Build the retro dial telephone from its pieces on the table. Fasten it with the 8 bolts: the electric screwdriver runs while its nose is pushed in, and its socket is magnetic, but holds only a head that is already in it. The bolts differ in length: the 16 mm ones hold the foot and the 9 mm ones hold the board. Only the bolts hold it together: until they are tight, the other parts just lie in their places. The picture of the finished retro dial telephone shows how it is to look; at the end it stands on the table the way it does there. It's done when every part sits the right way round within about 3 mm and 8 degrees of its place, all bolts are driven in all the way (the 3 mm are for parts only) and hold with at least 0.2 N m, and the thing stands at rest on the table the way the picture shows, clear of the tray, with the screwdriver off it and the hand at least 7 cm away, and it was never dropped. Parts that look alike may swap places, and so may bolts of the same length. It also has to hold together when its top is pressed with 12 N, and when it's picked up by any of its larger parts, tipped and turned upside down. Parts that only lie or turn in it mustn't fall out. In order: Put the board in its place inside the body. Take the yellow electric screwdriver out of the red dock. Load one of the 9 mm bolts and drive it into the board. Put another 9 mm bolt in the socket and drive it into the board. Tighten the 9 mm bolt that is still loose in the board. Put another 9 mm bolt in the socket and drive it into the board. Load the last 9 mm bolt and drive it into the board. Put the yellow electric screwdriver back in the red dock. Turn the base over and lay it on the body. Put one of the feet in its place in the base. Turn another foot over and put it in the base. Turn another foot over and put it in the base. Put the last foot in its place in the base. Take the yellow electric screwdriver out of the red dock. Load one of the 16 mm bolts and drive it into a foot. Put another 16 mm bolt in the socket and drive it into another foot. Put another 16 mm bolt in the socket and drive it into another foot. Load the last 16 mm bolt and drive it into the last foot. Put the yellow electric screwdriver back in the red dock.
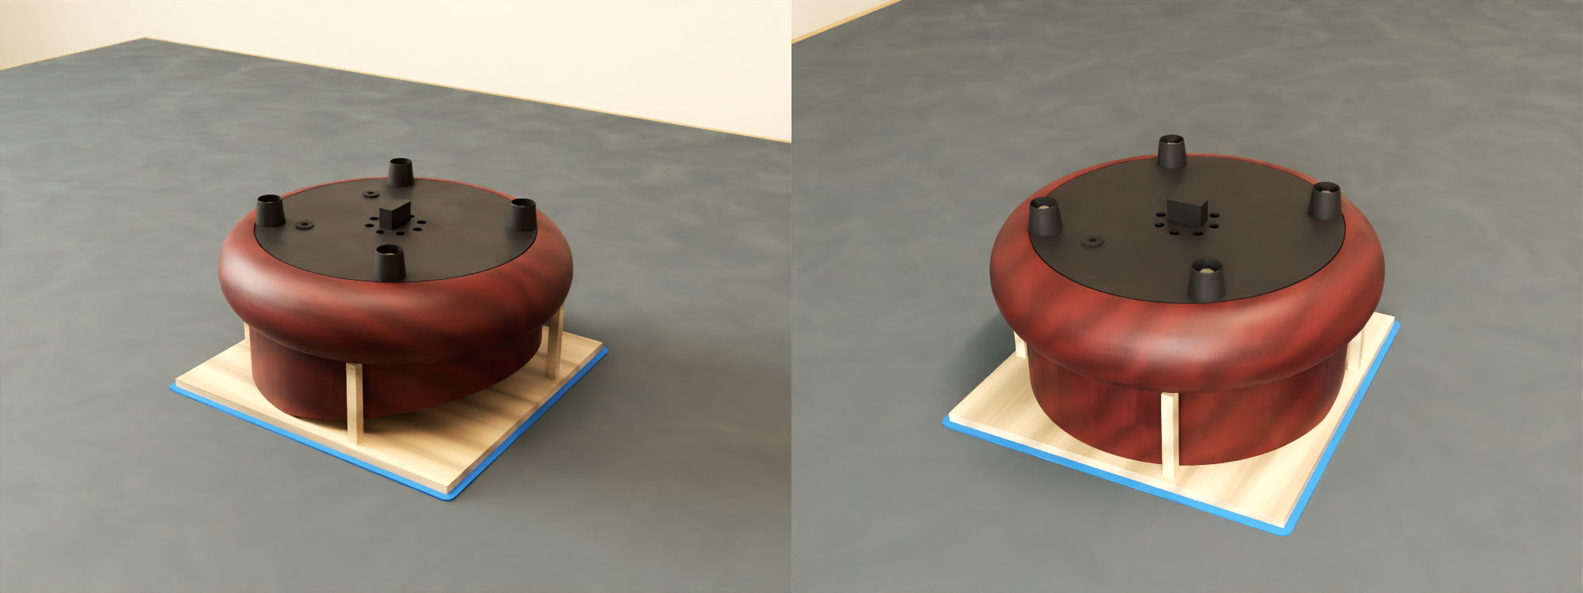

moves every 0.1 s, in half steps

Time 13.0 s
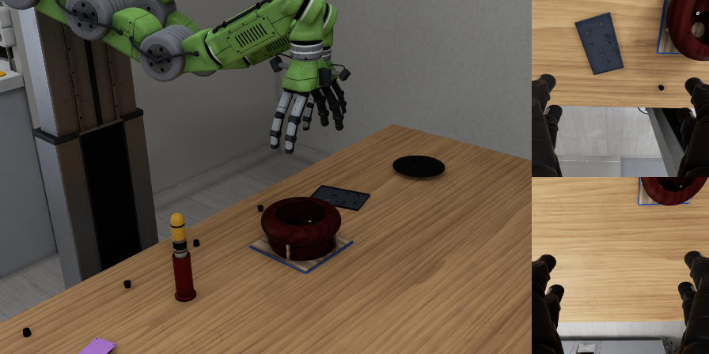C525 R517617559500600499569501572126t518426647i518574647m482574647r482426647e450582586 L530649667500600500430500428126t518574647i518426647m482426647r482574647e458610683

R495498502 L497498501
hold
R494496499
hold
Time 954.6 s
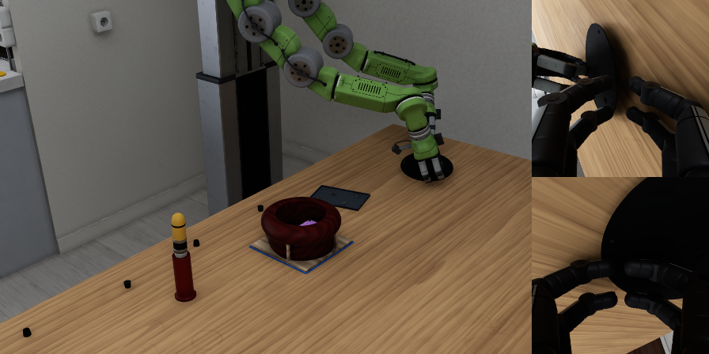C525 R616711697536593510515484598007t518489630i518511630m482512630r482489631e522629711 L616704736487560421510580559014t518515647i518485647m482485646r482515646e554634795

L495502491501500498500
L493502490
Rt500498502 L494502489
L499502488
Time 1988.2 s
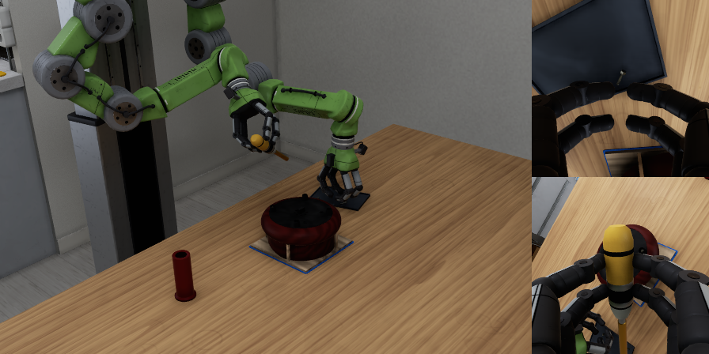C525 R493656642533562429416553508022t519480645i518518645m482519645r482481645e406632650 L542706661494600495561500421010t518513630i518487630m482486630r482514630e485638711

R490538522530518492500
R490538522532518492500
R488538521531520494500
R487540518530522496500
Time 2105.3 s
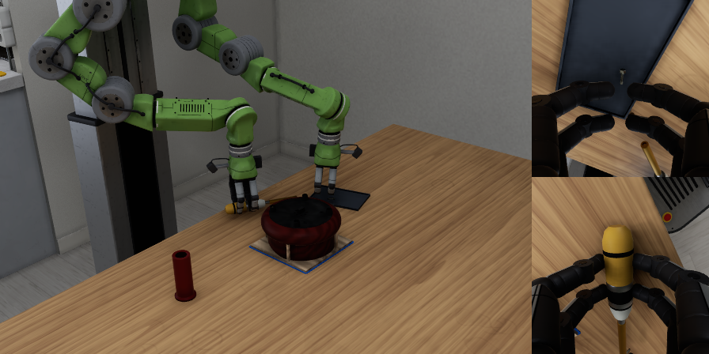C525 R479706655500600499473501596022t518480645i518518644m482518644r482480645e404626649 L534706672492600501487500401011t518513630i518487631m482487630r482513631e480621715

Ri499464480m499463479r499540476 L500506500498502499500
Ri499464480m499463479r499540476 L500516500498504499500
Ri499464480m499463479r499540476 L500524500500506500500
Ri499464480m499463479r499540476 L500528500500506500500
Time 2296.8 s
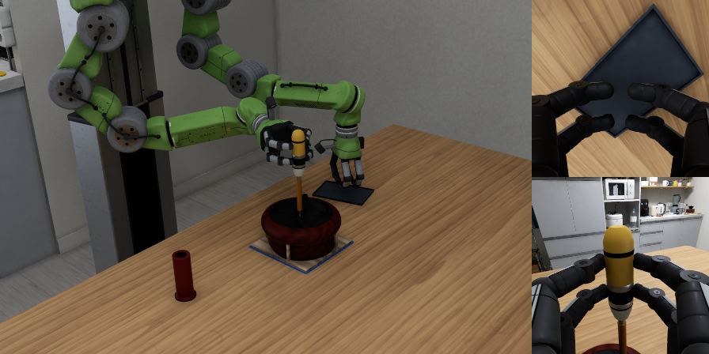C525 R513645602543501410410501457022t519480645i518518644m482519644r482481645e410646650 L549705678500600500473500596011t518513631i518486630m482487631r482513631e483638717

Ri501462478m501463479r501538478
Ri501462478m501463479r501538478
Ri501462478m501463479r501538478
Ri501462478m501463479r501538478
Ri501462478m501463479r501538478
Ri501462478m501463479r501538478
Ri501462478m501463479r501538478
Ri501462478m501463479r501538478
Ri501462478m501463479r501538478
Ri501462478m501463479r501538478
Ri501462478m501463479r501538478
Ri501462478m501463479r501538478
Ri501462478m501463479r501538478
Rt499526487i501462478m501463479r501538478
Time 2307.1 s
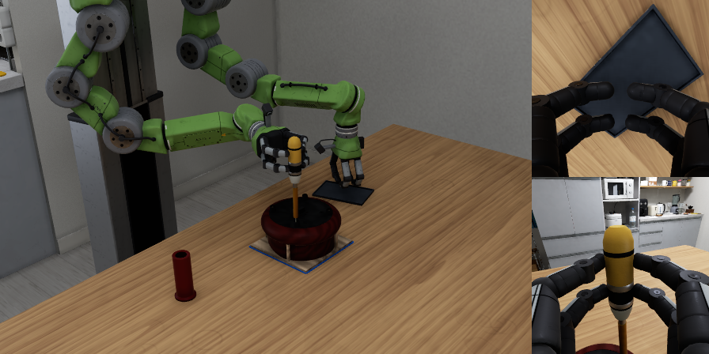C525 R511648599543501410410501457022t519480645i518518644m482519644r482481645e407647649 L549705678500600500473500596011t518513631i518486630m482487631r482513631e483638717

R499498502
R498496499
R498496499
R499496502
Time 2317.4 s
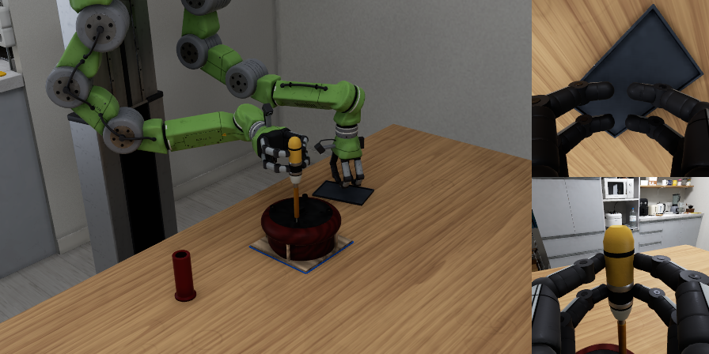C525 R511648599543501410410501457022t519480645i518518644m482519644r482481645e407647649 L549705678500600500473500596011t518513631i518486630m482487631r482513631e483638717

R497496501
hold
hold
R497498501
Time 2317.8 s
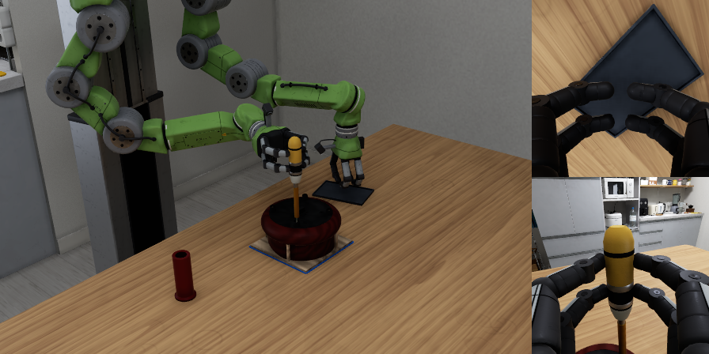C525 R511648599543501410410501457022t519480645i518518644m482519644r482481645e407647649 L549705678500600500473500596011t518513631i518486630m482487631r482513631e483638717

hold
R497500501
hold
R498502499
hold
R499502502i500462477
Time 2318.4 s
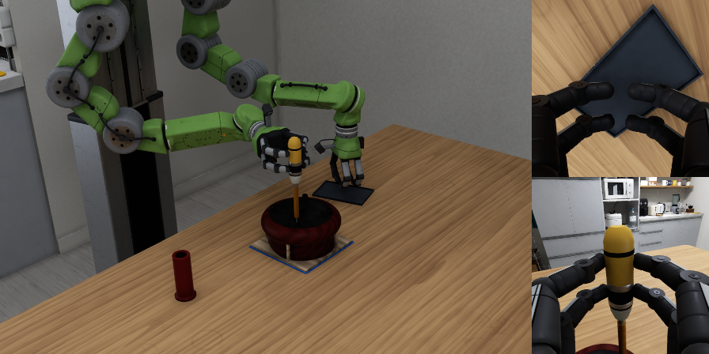C525 R511648599543501410410501457022t519480645i518518644m482519644r482481645e407647649 L549705678500600500473500596011t518513631i518486630m482487631r482513631e483638717

hold
Rt499527487
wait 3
Rt500527486
hold
hold
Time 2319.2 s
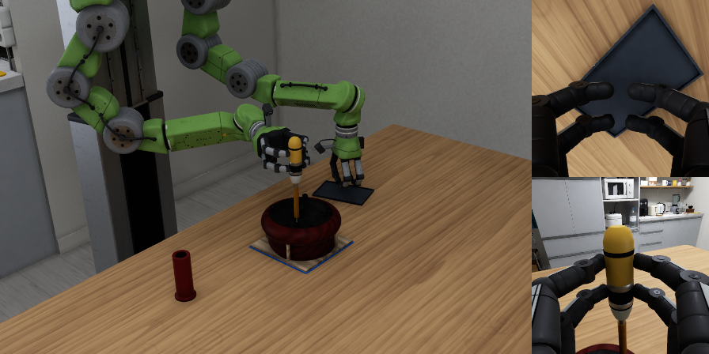C525 R511648599543501410410501457022t518480645i518518644m482519644r482481645e407647649 L549705678500600500473500596011t518513631i518486630m482487631r482513631e483638717

hold
hold
hold
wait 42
Rr499538479
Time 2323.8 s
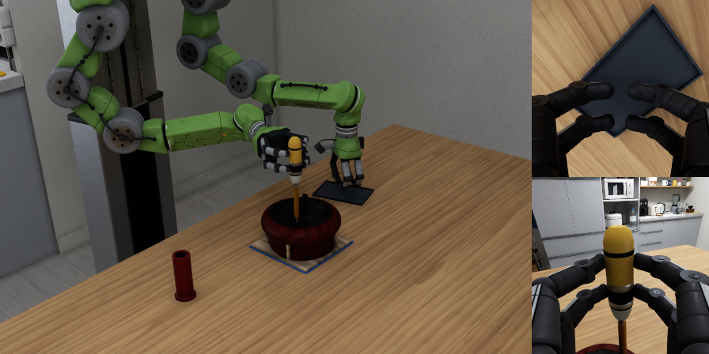C525 R511648599543501410410501457022t518480645i518518644m482519644r482481645e407647649 L549705678500600500473500596011t518513631i518486630m482487631r482513631e483638717

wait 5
Rm499463480
Ri499462478m499463480
Ri499462478m499463480
Ri499462478m499463480r499538479
Rm499463480r499538479
R498500499m499463480r499538479
R498498499
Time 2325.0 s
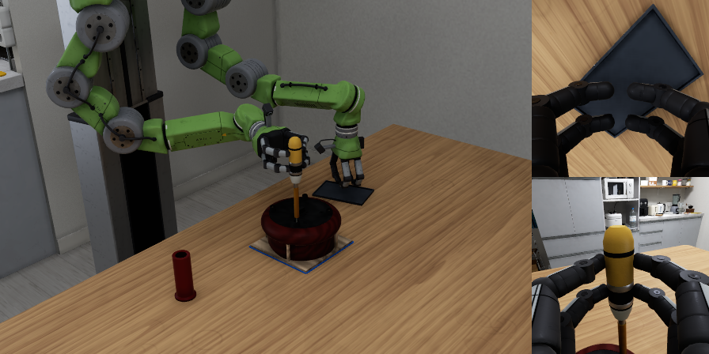C525 R511648599543501410410501457022t518480645i518518644m482519644r482481645e407647649 L549705678500600500473500596011t518513631i518486630m482487631r482513631e483638717

R497496501m499463480r499538479
R497496501m499463480r499538479
hold
R496498500
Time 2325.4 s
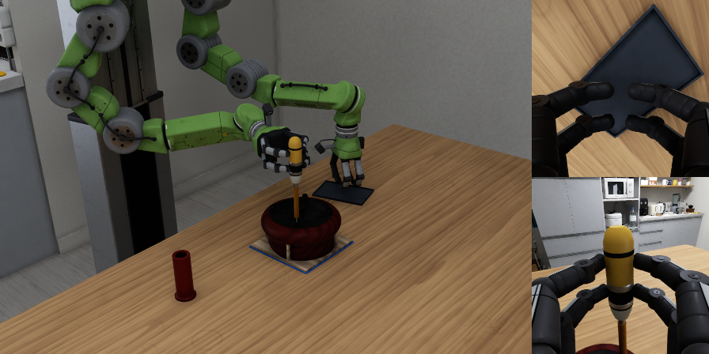C525 R511648599543501410410501457022t518480645i518518644m482519644r482481645e407647649 L549705678500600500473500596011t518513631i518486630m482487631r482513631e483638717

hold
R497500501
R497502501
hold
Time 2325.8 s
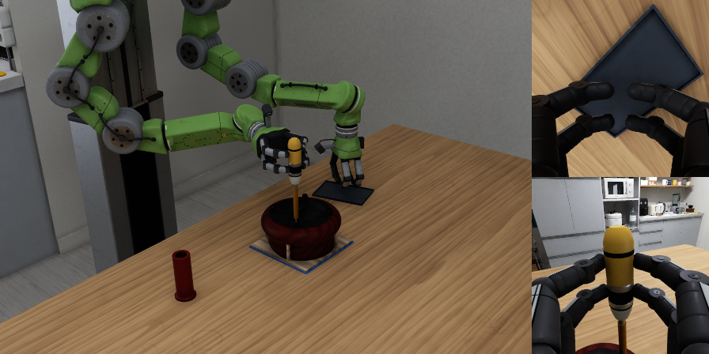C525 R511649599543501410410501457022t518480645i518518644m482519644r482481645e407647649 L549705678500600500473500596011t518513631i518486630m482487631r482513631e483638717

R497500501r499538478
Rr499538478
hold
Ri499462478m499463480r499538479
Ri499462478m499463480r499538479
Rr499538478
Rr499538478
Ri499462477m499463479r499538478
Ri499462478m499463480r499538479
Ri499462478m499463480r499538479
Ri499462478m499463480r499538479
Ri499462477m499463479r499538478
Ri499462477m499463479r499538478
Ri499462478m499463480r499538479
Ri499462478m499463480r499538479
Ri499462478m499463480r499538479
Ri499462477m499463479r499538478
Ri499462477m499463479r499538478
R496500498i499462478m499463480r499538479
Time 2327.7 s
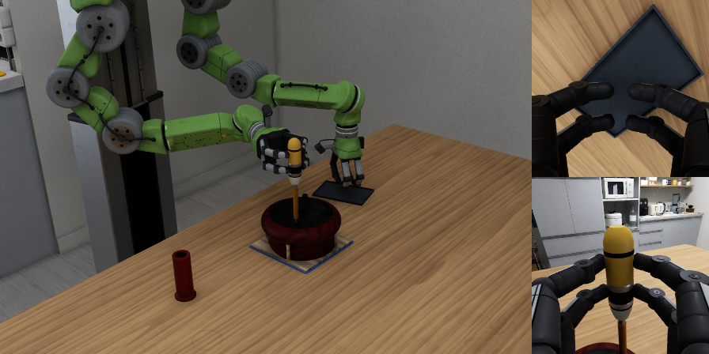C525 R511649599543501410410501457022t518480645i518518644m482519644r482481645e407647649 L549705678500600500473500596011t518513631i518486630m482487631r482513631e483638717

Ri499462478m499463480r499538479
R497500497i499462478m499463480r499538479
Ri499462477m499463479r499538478
R497500501i499462477m499463479r499538478
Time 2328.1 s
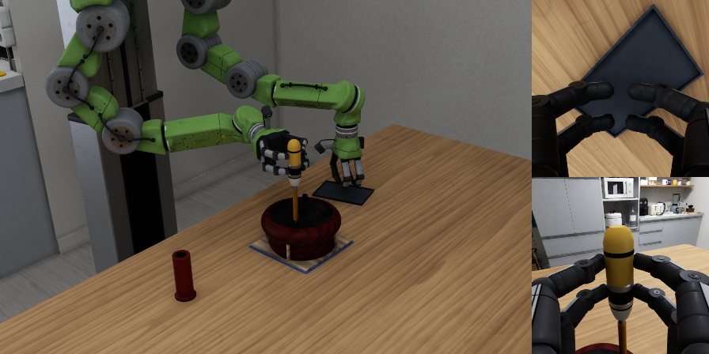C525 R510649598543501410410501457022t518480645i518518644m482519644r482481645e407647649 L549705678500600500473500596011t518513631i518486630m482487631r482513631e483638717

Ri499462478m499463480r499538479
R499500502i499462478m499463480r499538479
R499502502i499462478m499463480r499538479
R497502501i499462477m499463479r499538478
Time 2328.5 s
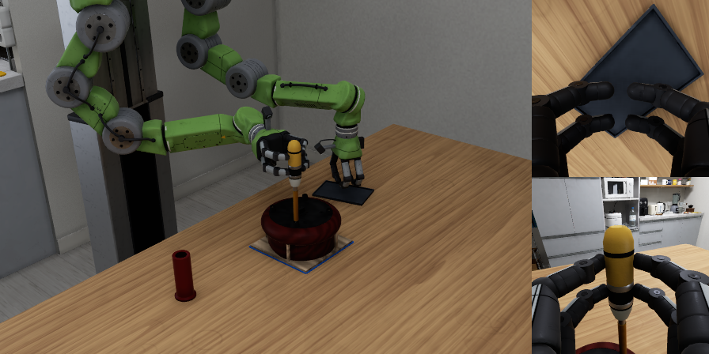C525 R511650598543501410410501457022t518480645i518518644m482519644r482481645e407647649 L549705678500600500473500596011t518513631i518486630m482487631r482513631e483638717

Ri499462477m499463479r499538478
R498500499i499462478m499463480r499538479
R497500501i499462478m499463480r499538479
R497500501i499462478m499463480r499538479
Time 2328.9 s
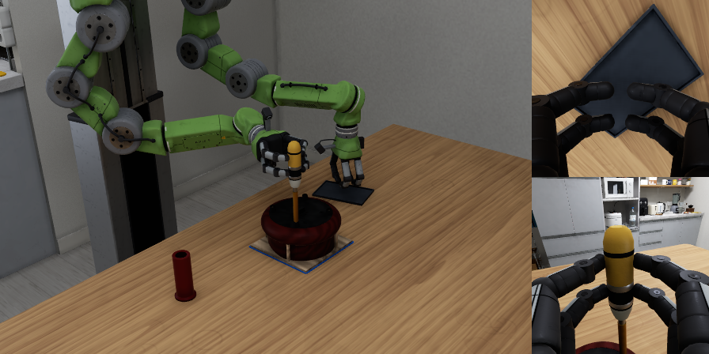C525 R511650598543501410410501457022t518480645i518518644m482519645r482481645e407647649 L549705678500600500473500596011t518513631i518486630m482487631r482513631e483638717

R497500501i499462477m499463479r499538478
Ri499462477m499463479r499538478
Ri499462478m499463480r499538479
Ri499462478m499463480r499538479
Ri499462478m499463480r499538479
Ri499462477m499463479r499538478
Ri499462477m499463479r499538478
Ri499462477m499463479r499538478
Ri499462478m499463480r499538479
Ri499462478m499463480r499538479
Ri499462478m499463480r499538479
Ri499462477m499463479r499538478
Ri499462477m499463479r499538478
Ri499462477m499463479r499538478
Ri499462478m499463480r499538479
Ri499462478m499463480r499538479
Ri499462478m499463480r499538479
Ri499462477m499463479r499538478
Ri499462477m499463479r499538478
Ri499462477m499463479r499538478
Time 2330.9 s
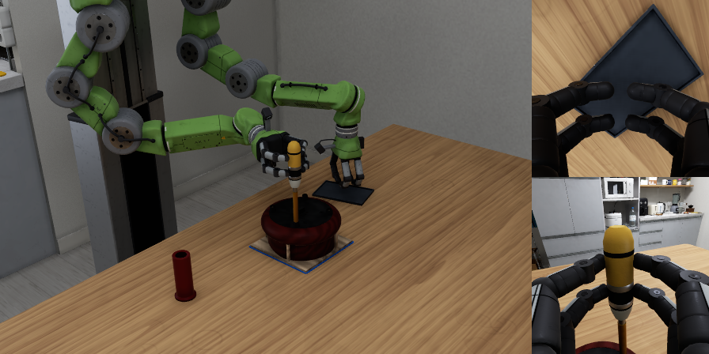C525 R510651598543501410410501457022t518480645i518518644m482519644r482481645e407647649 L549705678500600500473500596011t518513631i518486630m482487631r482513631e483638717

Ri499462478m499463480r499538479
Ri499462478m499463480r499538479
Ri499462478m499463480r499538479
Ri499462477m499463479r499538478
Ri499462477m499463479r499538478
Ri499462478m499463480r499538479
Ri499462478m499463480r499538479
Ri499462478m499463480r499538479
Ri499462477m499463479r499538478
Ri499462477m499463479r499538478
Ri499462478m499463480r499538479
Ri499462478m499463480r499538479
Ri499462478m499463480r499538479
Ri499462477m499463479r499538478
Ri499462477m499463479r499538478
Ri499462478m499463480r499538479
Ri499462478m499463480r499538479
Ri499462478m499463480r499538479
Ri499462477m499463479r499538478
Ri499462477m499463479r499538478
Ri499462478m499463480r499538479
Ri499462478m499463480r499538479
Ri499462478m499463480r499538479
Ri499462477m499463479r499538478
Ri499462477m499463479r499538478
Ri499462478m499463480r499538479
Ri499462478m499463480r499538479
Ri499462478m499463480r499538479
Ri499462477m499463479r499538478
Ri499462477m499463479r499538478
Ri499462478m499463480r499538479
Ri499462478m499463480r499538479
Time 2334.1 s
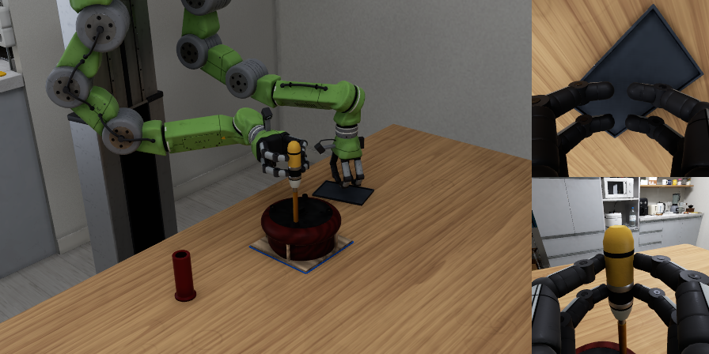C525 R510651598543501410410501457022t518480645i518518644m482519644r482481645e407647649 L549705678500600500473500596011t518513631i518486630m482487631r482513631e483638717

Rt501527486i499462478m499463480r499538479
Ri499462477m499463479r499538478
Ri499462477m499463479r499538478
Ri499462478m499463480r499538479
Ri499462478m499463480r499538479
Ri499462478m499463480r499538479
Ri499462477m499463479r499538478
Ri499462477m499463479r499538478
Ri499462478m499463480r499538479
Ri499462478m499463480r499538479
Ri499462478m499463480r499538479
Ri499462477m499463479r499538478
Ri499462477m499463479r499538478
Ri499462478m499463480r499538479
R497500501i499462478m499463480r499538479
R497504501i499462478m499463480r499538479
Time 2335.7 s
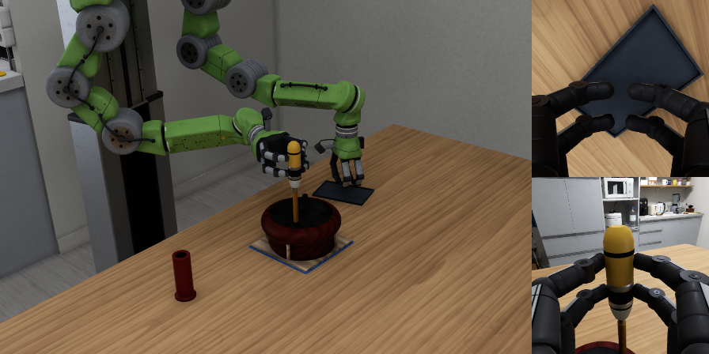C525 R510651598543501410410501457022t519480645i518518644m482519645r482481645e407647649 L549705678500600500473500596011t518513631i518486630m482487631r482513631e483638717

R497508501t499527486i499462477m499463479r499538478
Ri499462477m499463479r499538478
R498508499i499462478m499463480r499538479
R498508499i499462478m499463480r499538479
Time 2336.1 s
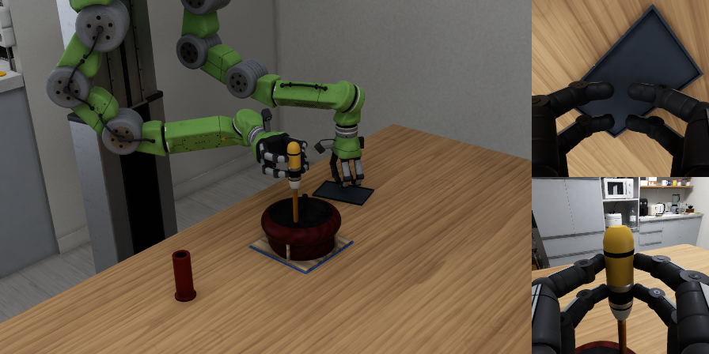C525 R510651598543500410410501457022t518480645i518518644m482519644r482481645e407647649 L549705678500600500473500596011t518513631i518486630m482487631r482513631e483638717

R498508499i499462478m499463480r499538479
R498510499t500527486i499462477m499463479r499538478
Ri499462477m499463479r499538478
Ri499462478m499463480r499538479
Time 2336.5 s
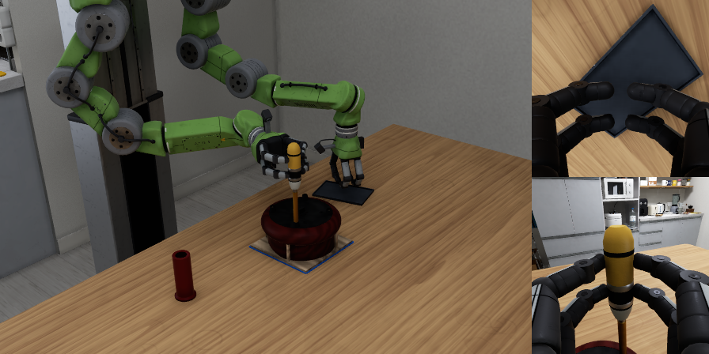C525 R510652598543500410410501457022t519480645i518518644m482519644r482481645e407647649 L549705678500600500473500596011t518513631i518486630m482487631r482513631e483638717

R497508501i499462478m499463480r499538479
Ri499462478m499463480r499538479
R498510499i499462477m499463479r499538478
Ri499462478m499463479r499538478
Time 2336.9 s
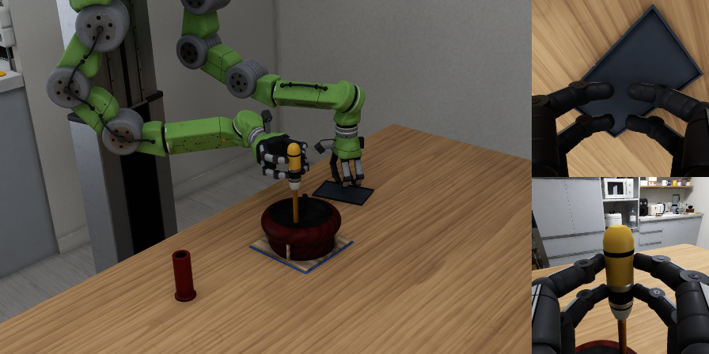C525 R510652598543500410410501457022t519480645i518518644m482519644r482481645e407648649 L549705678500600500473500596011t518513631i518486630m482487631r482513631e483638717

Ri499462478m499463480r499538479
Ri499462478m499463480r499538479
Ri499462478m499463480r499538479
R497510501i499462477m499463479r499538478
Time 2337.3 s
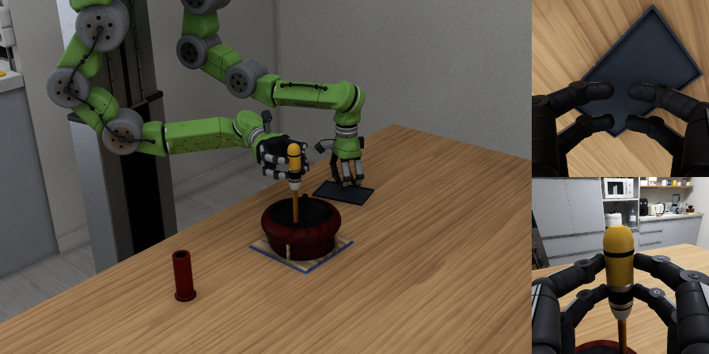C525 R510652598543500410410501457022t519480645i518518644m482519645r482481645e407648649 L549705678500600500473500596011t518513631i518486630m482487631r482513631e483638717

Ri499462477m499463479r499538478
Ri499462478m499463479r499538478
R498508499i499462478m499463479r499538478
Ri499462478m499463480r499538479
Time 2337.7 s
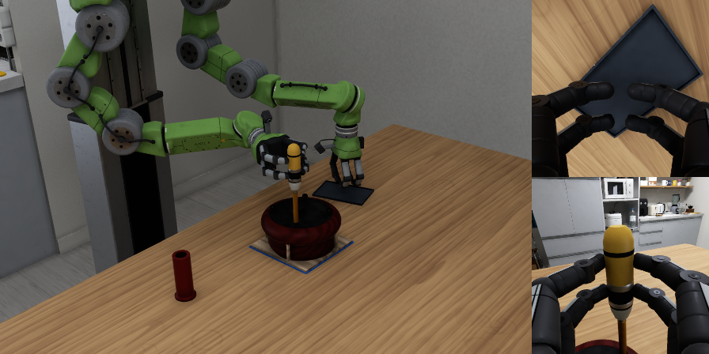C525 R510652598543500410410501457022t519480645i518518644m482519644r482481645e407648649 L549705678500600500473500596011t518513631i518486630m482487631r482513631e483638717

Ri499462478m499463480r499538479
Ri499462478m499463480r499538479
R498508499i499462478m499463479r499538478
Ri499462478m499463479r499538478
